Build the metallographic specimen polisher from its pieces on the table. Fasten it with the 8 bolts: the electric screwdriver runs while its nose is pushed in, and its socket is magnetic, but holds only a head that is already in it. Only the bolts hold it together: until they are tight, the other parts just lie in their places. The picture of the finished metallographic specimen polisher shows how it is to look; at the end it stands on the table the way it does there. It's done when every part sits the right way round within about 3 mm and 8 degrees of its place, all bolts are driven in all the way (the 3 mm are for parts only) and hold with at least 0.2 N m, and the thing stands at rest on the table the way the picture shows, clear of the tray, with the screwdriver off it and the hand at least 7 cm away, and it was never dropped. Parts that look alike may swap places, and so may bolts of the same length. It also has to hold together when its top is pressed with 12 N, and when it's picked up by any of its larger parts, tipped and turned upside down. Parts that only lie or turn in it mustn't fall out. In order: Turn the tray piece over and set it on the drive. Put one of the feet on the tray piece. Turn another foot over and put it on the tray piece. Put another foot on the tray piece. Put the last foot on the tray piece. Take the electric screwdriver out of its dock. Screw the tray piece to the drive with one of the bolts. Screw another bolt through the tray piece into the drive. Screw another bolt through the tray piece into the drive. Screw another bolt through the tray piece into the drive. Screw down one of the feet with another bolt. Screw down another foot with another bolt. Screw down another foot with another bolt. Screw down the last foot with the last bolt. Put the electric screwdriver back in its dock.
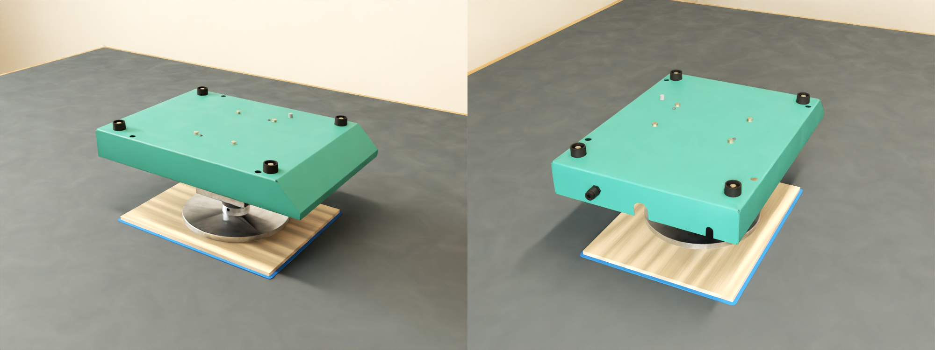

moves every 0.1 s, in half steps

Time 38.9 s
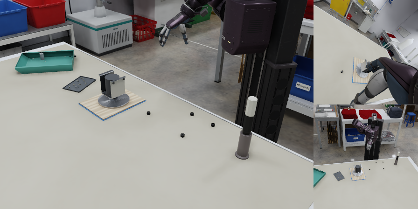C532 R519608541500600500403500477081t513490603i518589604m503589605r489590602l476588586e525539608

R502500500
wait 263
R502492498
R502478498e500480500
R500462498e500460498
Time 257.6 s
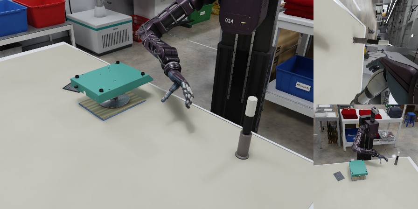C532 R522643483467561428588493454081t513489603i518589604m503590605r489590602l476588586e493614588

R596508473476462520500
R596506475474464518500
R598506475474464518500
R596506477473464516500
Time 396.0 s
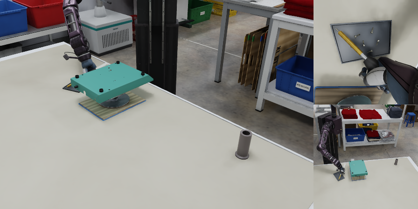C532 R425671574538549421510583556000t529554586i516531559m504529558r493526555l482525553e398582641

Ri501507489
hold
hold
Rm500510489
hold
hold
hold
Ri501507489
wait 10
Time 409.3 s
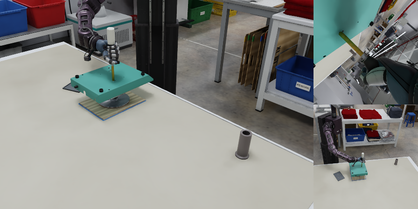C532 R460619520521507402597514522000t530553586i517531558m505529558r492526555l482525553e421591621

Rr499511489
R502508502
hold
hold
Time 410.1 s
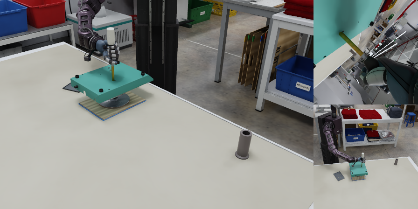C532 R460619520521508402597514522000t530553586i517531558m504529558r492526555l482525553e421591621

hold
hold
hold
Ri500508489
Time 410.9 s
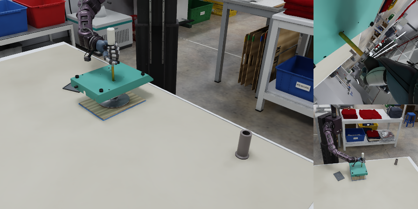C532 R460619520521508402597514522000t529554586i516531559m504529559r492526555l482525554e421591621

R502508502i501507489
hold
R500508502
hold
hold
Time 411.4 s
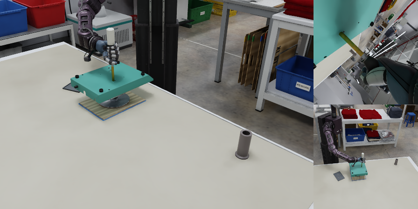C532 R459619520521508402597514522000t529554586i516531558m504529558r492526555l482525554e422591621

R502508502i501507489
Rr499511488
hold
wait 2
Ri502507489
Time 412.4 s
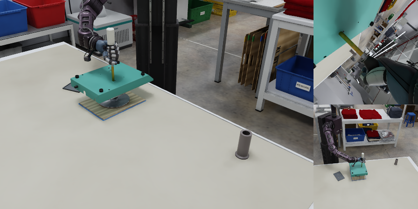C532 R459619520521508402597514522000t530553586i517530558m505529558r493526555l482525553e423593621

R502484502
R502480502
Ri501507489
Rm499510490
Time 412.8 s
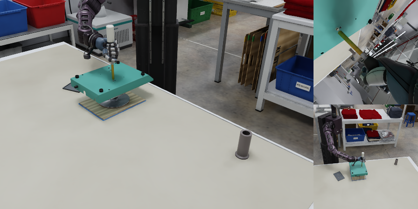C532 R459616520520507402597514521000t530553586i517530558m505529558r493526555l482525553e421592622

Ri500508489
hold
hold
hold
hold
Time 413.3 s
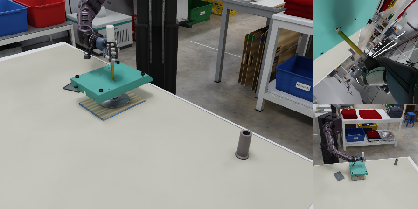C532 R459616520520507402597514521000t529553586i516531558m505529558r493526555l482525553e421592622

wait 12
Ri501508490
Rr498511489
hold
hold
hold
Rr499511489
hold
hold
hold
Rm499510490
Ri502507489
hold
hold
hold
Ri501507489
hold
Rm500510490
hold
hold
hold
Ri500507489
hold
Rl500510484
hold
hold
hold
hold
Rl499510484
hold
hold
hold
hold
Ri501507489
hold
hold
hold
hold
hold
hold
R500494502
R496480500502502498500
R486464499505508493500
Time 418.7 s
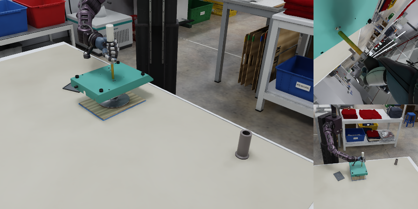C532 R459615520520507402597513521000t529553586i517531558m504529558r492526555l482525553e421592622

R468454497513520487500
R447454497518532480500
R432468498522540474500
R424488503525544470500
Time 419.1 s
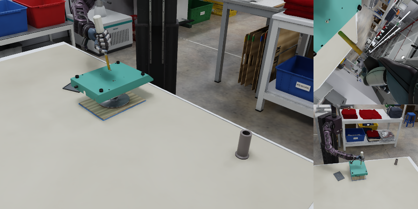C532 R450607519504515401600501504000t529553586i517531558m504529558r492526555l482525553e412587626

R420504507527546469500
R419512511527546469500m500510489
R417522520528548471500
R420530525530546471500
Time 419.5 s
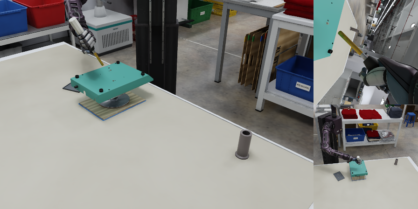C532 R429611521475539412591479464000t529553586i517531558m505529558r492526555l482525553e404581631

R425536533530546473500
R427540539530546475500
R430544547530546475500m500510490l499510485
R434544550530544475500
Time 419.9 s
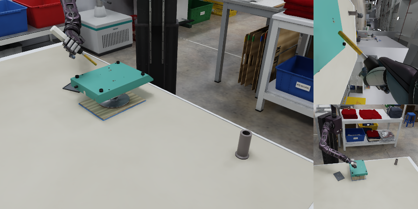C532 R412621529459563434568473432000t529553586i517531558m505529558r492526555l482525553e398573634

R441544554530542477500
R445546557530542479500
R449546563530540479500
R454546568530540479500
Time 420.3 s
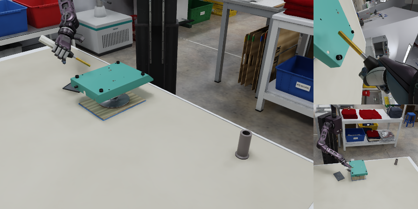C532 R400631540455580460543480412000t529553586i517531558m505529558r492526555l482525553e395568637

R458544572530540481500
R465544576531540483500
R471544577531538485500
R475542581533538485500
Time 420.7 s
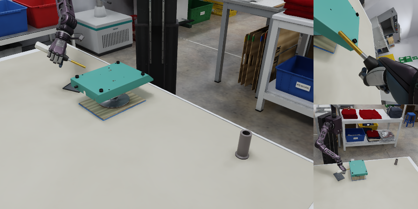C532 R392642557460591492513497401000t529553586i517531558m505529558r492526555l482525553e392567640

R478538584531538485500
R480538586531538485500
R484536586533536487500
R488534587533536487500
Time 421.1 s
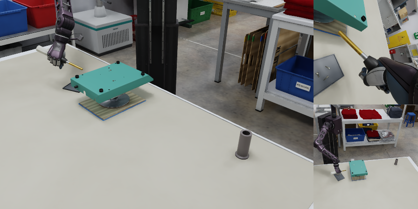C532 R386652579475593527483523404000t529553586i517531558m505529558r492526555l482525553e391567644

R492532587533536487500
R494530591533536489500
R498528593535536489500
R500528592535536489500
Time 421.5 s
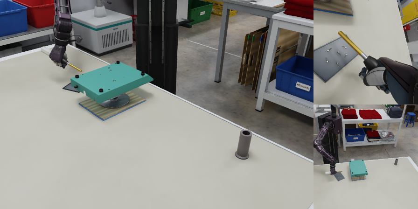C532 R385659599494584553462548421000t529553586i517531558m505529558r492526555l482525553e390568647

R506532590535534491500
R508536586535532491500
R510540571530526493500m499510490
R509540553522518496500e513524487
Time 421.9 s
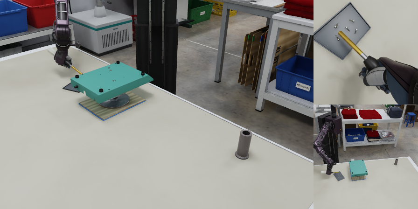C532 R387666618515568571450567446000t529553586i517531558m505529558r492526555l482525553e391572647

R507536530512510497500
R503528510504504500500
R502516502
hold
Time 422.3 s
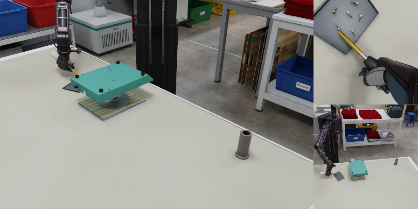C532 R388673622519564575449571452000t529553586i517531558m504529558r492526555l482525553e393576645

hold
R502498500m500510490
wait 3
R502498502498500500500
hold
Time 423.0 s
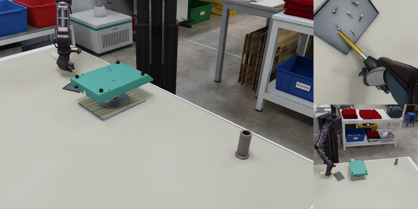C532 R388673622519564574449571452000t529553586i517531558m505529558r492526555l482525553e393576645

hold
hold
Ri502507490
hold
hold
hold
hold
Ri501507489
hold
hold
hold
hold
Ri500508490
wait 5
Ri501507489
hold
hold
R506496499
R514498501498500500500
R518500502496502500500r499511488
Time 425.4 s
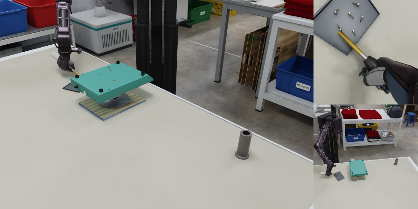C532 R389673621519564574449571452000t529553586i516531558m505529558r492526555l482525553e393576645

R514504503
R506506499
R499502494
R497498492
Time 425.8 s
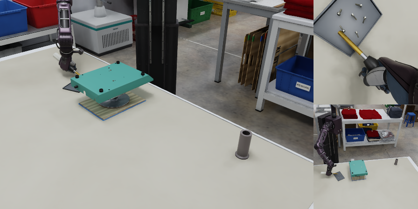C532 R391674621520565573449571451000t529553586i516531558m505529558r493526555l482525553e393577645

R495496492
R491494495500498502500i502507489l500510484
R484492497500494502500
R477492492500486502500
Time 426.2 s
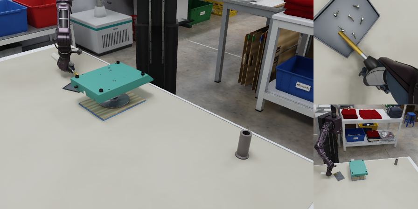C532 R388674620518565574449571450000t530553586i517531558m505529558r493526555l482525553e394577644

R472494476498476502500r498511489
R477496470498476500500
R490496481
R500496496500496502500i501508490
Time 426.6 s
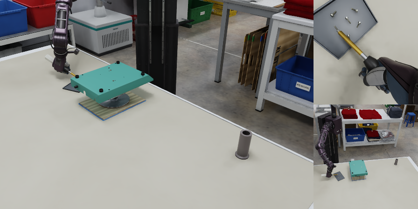C532 R383673615508565575457571444000t530553586i517531558m505529558r492526555l482525553e396578642

Rl499510485
R502498502
Rr499511489
hold
Ri500507489
hold
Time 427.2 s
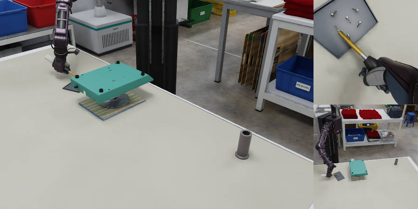C532 R383673616507565576457570444000t530553586i517531558m505529558r492526555l482525553e396578641

hold
hold
hold
hold
hold
hold
hold
Ri501507489
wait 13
R502498502496502502500
R505500508485506509500
R509502515475508516500i502507490
R510504517475508516500
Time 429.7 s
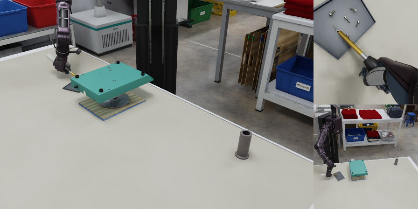C532 R384674617506572569450562439000t529553586i517531558m505529558r492526555l482525553e393576645

R509504513479508512500
R507504505489504507500
R504504502
R502502500i501508490
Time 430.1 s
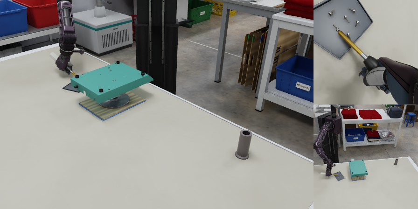C532 R385676618504578562445553436000t530553586i517531558m505529558r492526555l482525553e391575648

R500500500500500500500
hold
hold
R502498502
Ri500508490
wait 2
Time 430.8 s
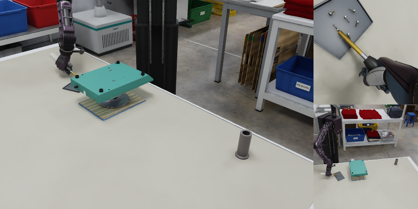C532 R385676618504579562445553436000t530553586i517531558m505529558r492526555l482525553e391575648

hold
hold
hold
hold
hold
Ri501507490
hold
hold
hold
Rl499510485
hold
hold
hold
hold
hold
Ri502507490
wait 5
Ri501507490
hold
hold
hold
Ri500508489
R504498500
R508498497500502504500
R514498495
R517498490502502502500
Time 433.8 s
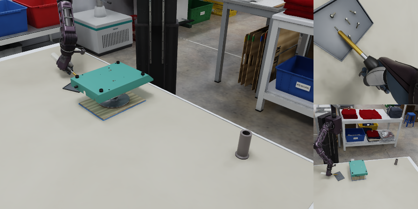C532 R386676617504579561444553436000t529553586i516531558m505529558r492526555l482525553e392575648

R519498488
R519498490
R519500490
R517500490
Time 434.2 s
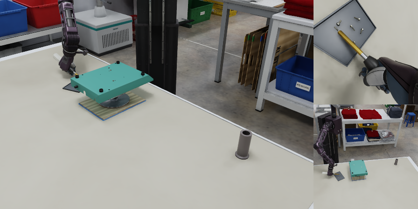C532 R390676615505578562444553437000t529553586i516531558m505529558r492526555l482525553e393576646

R511498493
hold
R504498500i501508490
hold
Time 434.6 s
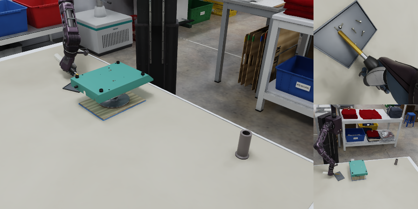C532 R391676614505578562444553437000t529553586i516531558m505529558r492526555l482525553e393576645

hold
hold
hold
hold
Ri502507490
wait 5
R499500494500494502500i501508490
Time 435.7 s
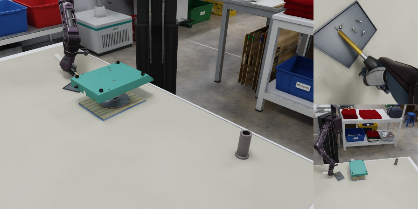C532 R391676614505578562444553437000t530553586i517531558m505529558r492526555l482525553e393576645

R495500486500486502500
R492498483500482502500e509500483
R492498481500480502500
R498500480500482504500
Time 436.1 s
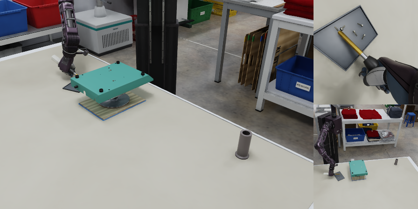C532 R389676611497579562452553430000t530553586i517531558m505529558r492526555l482525553e394576643

R505500484500486504500i500507490r498511490
R505498489
R504498496
R504500498502498502500r499511489
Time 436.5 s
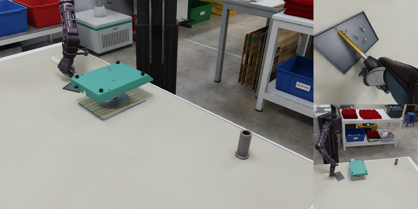C532 R389676608493579561456553427000t529553586i516531558m505529558r492526555l482525554e395576642

hold
hold
hold
hold
hold
Ri501507489
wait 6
Rr499511488
hold
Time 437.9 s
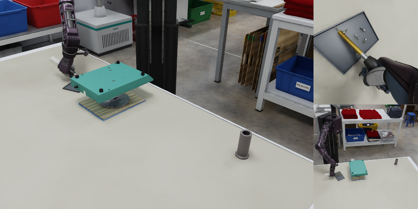C532 R389676608493579561457553427000t529553586i516531558m505529558r492526555l482525553e395576642

hold
hold
hold
Ri502508490
hold
Rl499510484
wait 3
Ri501508490
hold
Rm500510491l500510484
hold
hold
R506498499504502502500
